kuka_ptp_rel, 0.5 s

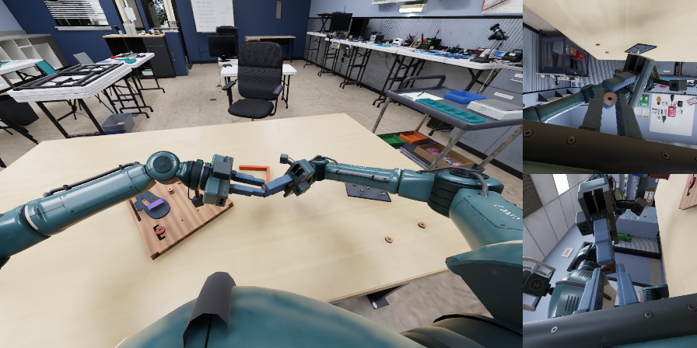R joints 64 48 -87 85 -2 80 -40, 395 -95 179, -42 89 18, 23 30 -93, 19. L joints 69 35 -78 105 125 -39 114, 399 -74 187, -15 -93 -33, 96 -21 16, 19. Torso joints 318. Base. Head -12 42. Camera 111 -18 493, 73 -16 -67, -21 -98 0

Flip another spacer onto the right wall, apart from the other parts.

R: GRIP(33.8)
L: GRIP(0.0)
